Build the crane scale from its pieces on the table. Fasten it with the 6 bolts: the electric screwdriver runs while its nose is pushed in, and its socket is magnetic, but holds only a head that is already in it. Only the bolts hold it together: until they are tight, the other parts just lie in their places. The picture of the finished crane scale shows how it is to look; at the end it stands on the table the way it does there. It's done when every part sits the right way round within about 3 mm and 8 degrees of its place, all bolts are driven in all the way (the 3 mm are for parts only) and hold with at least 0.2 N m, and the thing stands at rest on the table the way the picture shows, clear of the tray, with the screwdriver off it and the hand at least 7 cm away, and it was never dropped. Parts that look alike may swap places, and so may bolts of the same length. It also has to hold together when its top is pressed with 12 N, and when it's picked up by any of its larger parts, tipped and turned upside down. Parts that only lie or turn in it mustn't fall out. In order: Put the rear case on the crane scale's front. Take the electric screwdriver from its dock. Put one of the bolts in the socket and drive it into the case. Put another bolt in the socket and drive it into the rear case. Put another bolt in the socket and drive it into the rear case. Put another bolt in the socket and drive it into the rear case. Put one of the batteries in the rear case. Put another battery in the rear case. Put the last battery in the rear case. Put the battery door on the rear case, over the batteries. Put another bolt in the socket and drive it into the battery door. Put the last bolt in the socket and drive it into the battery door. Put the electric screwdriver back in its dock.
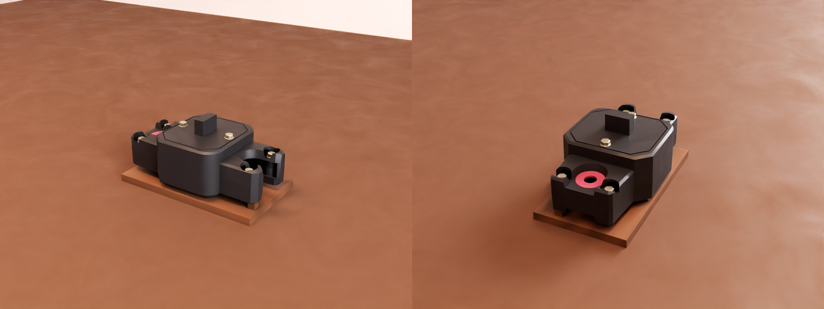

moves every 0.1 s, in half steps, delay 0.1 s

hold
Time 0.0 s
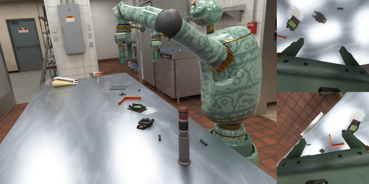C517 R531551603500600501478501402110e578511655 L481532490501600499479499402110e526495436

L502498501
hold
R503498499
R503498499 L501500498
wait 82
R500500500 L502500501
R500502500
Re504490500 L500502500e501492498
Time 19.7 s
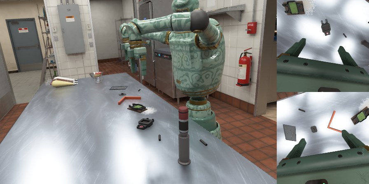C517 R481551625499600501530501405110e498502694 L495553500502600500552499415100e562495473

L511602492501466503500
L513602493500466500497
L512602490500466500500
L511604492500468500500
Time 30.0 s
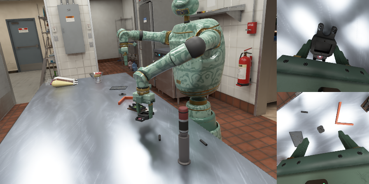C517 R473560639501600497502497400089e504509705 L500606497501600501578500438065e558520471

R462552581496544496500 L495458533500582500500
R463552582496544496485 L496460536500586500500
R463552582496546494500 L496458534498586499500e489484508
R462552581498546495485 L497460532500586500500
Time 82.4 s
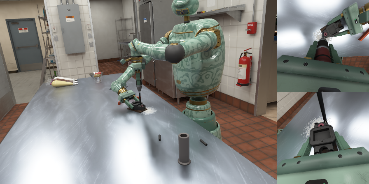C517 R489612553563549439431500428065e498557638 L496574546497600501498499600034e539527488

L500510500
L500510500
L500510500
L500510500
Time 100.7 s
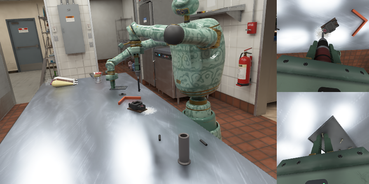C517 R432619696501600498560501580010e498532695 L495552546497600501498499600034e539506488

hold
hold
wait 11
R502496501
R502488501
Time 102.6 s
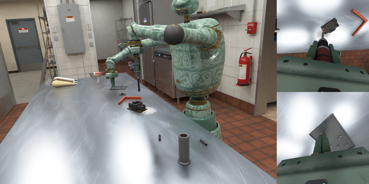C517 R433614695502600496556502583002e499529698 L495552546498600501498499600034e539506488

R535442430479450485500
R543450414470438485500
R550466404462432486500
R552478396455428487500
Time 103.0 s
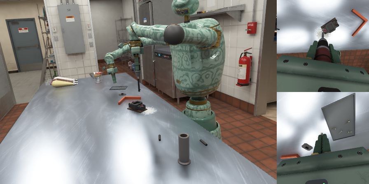C517 R440603679515597482522514597002e500523700 L495552546498600501498499600034e539506488

R554488391452426489500 L503498504500496500500
R555492389447426494500 L503498508500488500500
R555494389444428497500 L503498517500472500500
R555494389437432500500 L504498529499454502500
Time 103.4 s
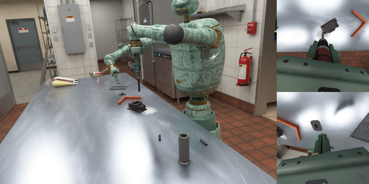C517 R450601655535586464474546585002e498525697 L495552547498600500492499600034e539506489

R555494389435436505500 L505500540499438502500
R554492391431440508500e487532467 L507500548502424501500
R553492393429444512500 L507502553502418501500
R552490392426448514500 L507502553500416500500
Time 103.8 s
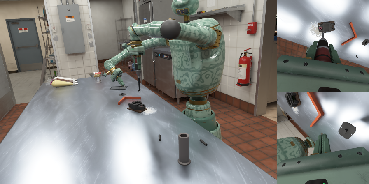C517 R461599631552567448442573537002e496531691 L495552556497600499447499585034e536500493

R554490391422454517500 L506502555500414500500
R553490394421460519500 L506500555500414500500
R553490394420464522500 L507500553500418500500
R553490393417470523500 L507500548500426500500
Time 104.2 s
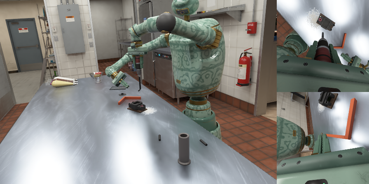C517 R473596608564543437430567475002e495540683 L495553567498600497407499538034e533492502

R552492396419476524500 L506500537499442502500
R551494398418482526500 L504500524499460502500
R551498402423488524500 L503498513502476501500
R553502408437494520500 L502498505
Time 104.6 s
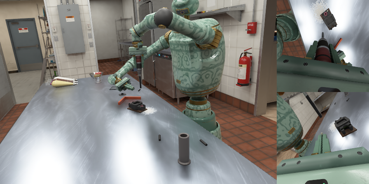C517 R484593587570515431429526434002e496553671 L495554574499600496400499501034e531486511

R550504422455498513500
R546502440473498509500
R539500457487500504500
R528500471e502506496
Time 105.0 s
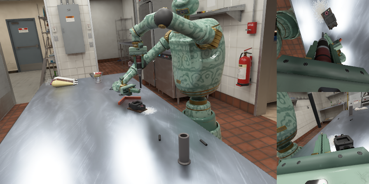C517 R494593573572501430430499428002e500562660 L495554574499600497400499498034e531486511

R517500484
R507498495 L502496501
hold
hold
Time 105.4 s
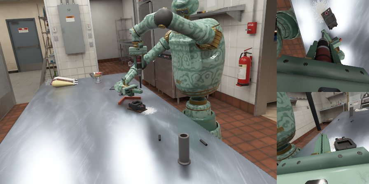C517 R497593570571501430430499429002e501563659 L495554574499600497400499499034e531486511

R500500500
hold
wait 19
L501500498
L502506496
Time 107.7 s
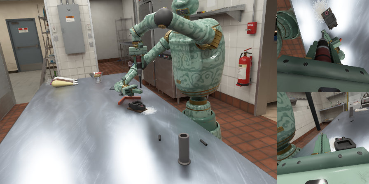C517 R497593570571501430430499429002e501563659 L495554574499600497400499499034e531486511

L503508495
R502498501 L504508493
L503508495
L501506498
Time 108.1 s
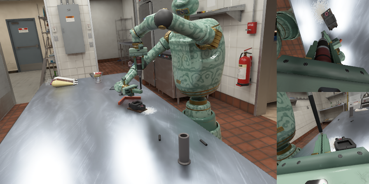C517 R497593570571501430430499429002e501563659 L495556573499600497400499499034e531487510

L500502500
L500500500
L500500500
L499500502
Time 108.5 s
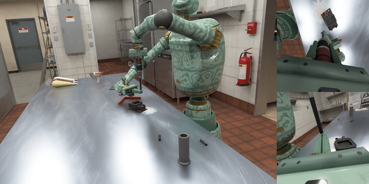C517 R497593570571501430430499429002e501563660 L495557573499600498400499499034e531488510

L499502502
L499502502
L499502502499520502500
L500502500499554502500
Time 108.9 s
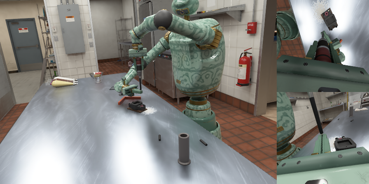C517 R497593570571502430430499429002e501563660 L495557573499600497400499500034e531488510

L501502498499578502500
L501502498500588500500
L501500498500588500500
R502498501 L500500500500588500500
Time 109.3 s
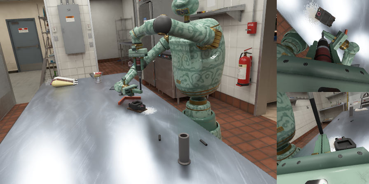C517 R497593570571501430430499429001e500563660 L496557574498600498415499552034e529494508

L502500501501586503500
L502500501501586503500
L500500500502588501500
L499502502500586500500
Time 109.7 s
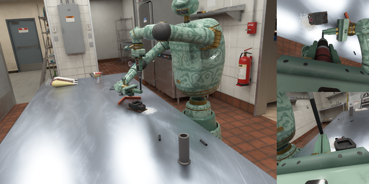C517 R497593570571501430430499429001e500563660 L497557574497600500462499592034e528502506

L499502502502564501500
L502500501501532503500
hold
hold
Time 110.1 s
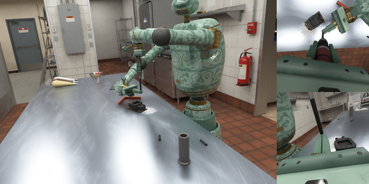C517 R497593570571501430430499429001e500563660 L498558573497600501499499600034e527508506

hold
hold
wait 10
R503498499500500500515
hold
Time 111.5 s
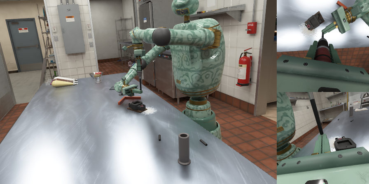C517 R497593570571501430430499429001e501563659 L498558573497600501498499600034e527508506

hold
hold
R501500503500500500507
R499502502 L500494500
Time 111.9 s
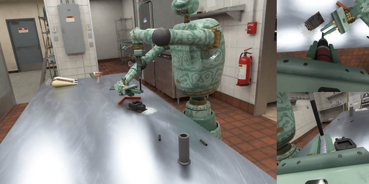C517 R497593570571501430430499429016e500563660 L498558573496600501498499600034e528508506

R500504500500500500519 L500488500
R501504498501500503500 L502486501
R497508496503500504522 L502484501
R489510486509500509500
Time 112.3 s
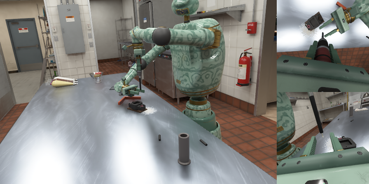C517 R497594570571502430430498429042e501563659 L498557573496600501498499600034e528507506

R480510472516500517514
R470510461525498526500
R463514453533498532506
R467522454531500531500 L496498498
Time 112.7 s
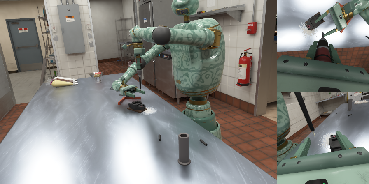C517 R493596564571517431430498428078e498559654 L498556573496600501498499600034e528506506

R471530463525500526500 L487502496
R482542478516500517500 L471510490
R490548488509502509495 L456518485500498500500
R497548496 L450528484
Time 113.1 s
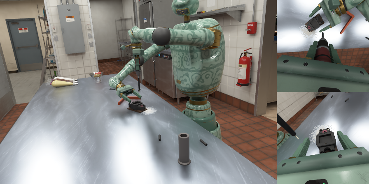C517 R487603556566541437431499427084e496554643 L495557572497600501498499600034e527508506

R499540502502500501494 L453538486
R502526501499500502504 L469544491
R503514499499500502490 L485548495
R502506501500500500460 L496542498
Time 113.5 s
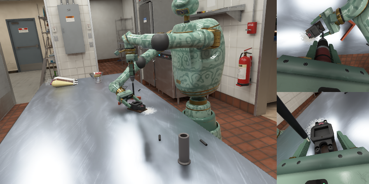C517 R487611556565543437431499428078e499557636 L485565569497600501497499600034e526515508

R502500501500500500460 L500528500
R502500501500500500490 L500512500
R502500501500500500490
R502500501500500500490
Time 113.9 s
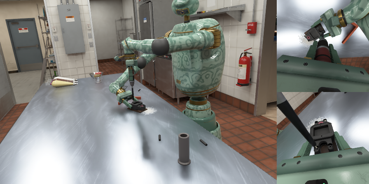C517 R487612556565543437431499428065e499557636 L484572569497600501497499600034e526520508

hold
hold
hold
hold
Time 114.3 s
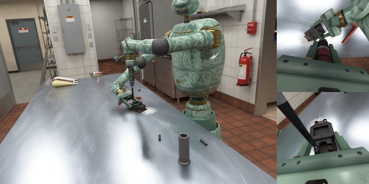C517 R487612556565543437431499428065e499557636 L484572569497600501497499600034e526520508

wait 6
L502498501
hold
hold
hold
hold
hold
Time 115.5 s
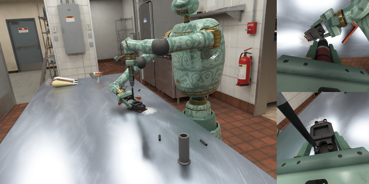C517 R487612556565543437431499428065e499557636 L484572569497600501497499600034e526520508

hold
hold
hold
hold
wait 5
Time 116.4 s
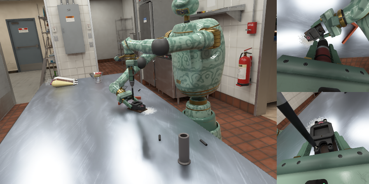C517 R487612556565543437431499428065e499557636 L484572569497600501497499600034e526520508

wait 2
L502500501
L502506501
L502510501
L502508501
L503504499
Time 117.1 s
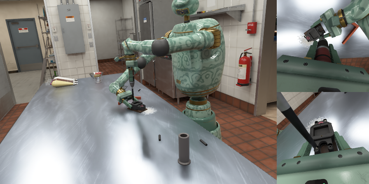C517 R487612556565543437431499428065e499557636 L484573569497600501497499600034e526521508

L502502501
hold
hold
hold
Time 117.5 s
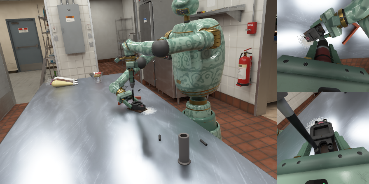C517 R487612556565543437431499428065e499557636 L484574569497600501497499600034e526522508

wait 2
L503502499
L503508499
L503510499
L502510501
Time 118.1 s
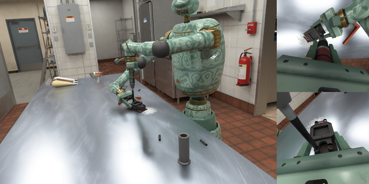C517 R487612556565543437431499428065e499557636 L485576569496600501497499600034e526523508

L502512501
hold
hold
hold
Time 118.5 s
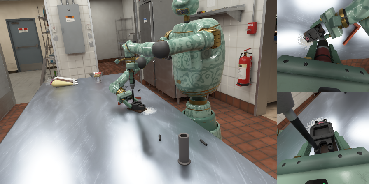C517 R487612556565543437431499428065e499557635 L485576569496600501497499600034e526523508

L502508501
L502510501
hold
hold
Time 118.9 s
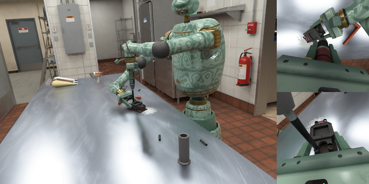C517 R487612556565543437431499428065e499557635 L485577569496600501497499600034e526523508

hold
L503508499
L503510499
hold
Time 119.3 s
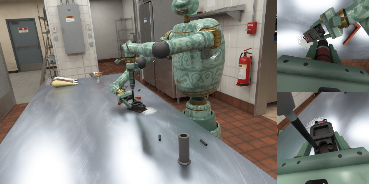C517 R487612556565543437431499428065e499557635 L485577569496600501497499600034e526523508

hold
hold
hold
hold
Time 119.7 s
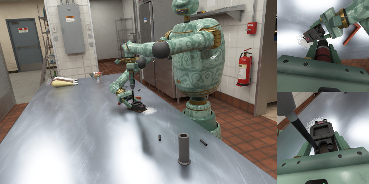C517 R487612556565543437431499428065e499557635 L485577569496600501497499600034e526524508

L502510501
hold
hold
hold
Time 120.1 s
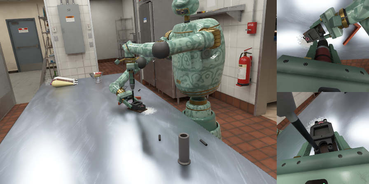C517 R487612556565543437431499428065e499557635 L485577569496600501497499600034e526524508

hold
hold
hold
L503510499
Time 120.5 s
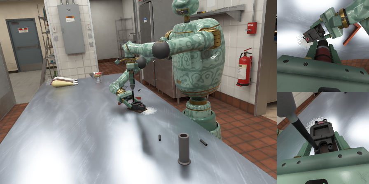C517 R487612556565543437431499428065e499557636 L485577569496600501497499600034e526524508

hold
hold
hold
L502510501
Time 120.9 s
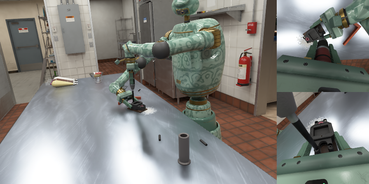C517 R487612556565543437431499428065e499557636 L485577569496600501497499600034e526524508

hold
hold
hold
hold
